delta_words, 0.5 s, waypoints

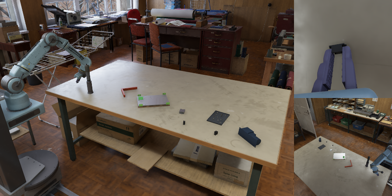R -606 743 1885, -49 86 14, 29 0 96, 15. Base. Camera 1543, -1 44 90, 100 2 0

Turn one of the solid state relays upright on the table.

R left 4 up 1 away 1 tipnear 5 tipright 19 close 7 B500500500
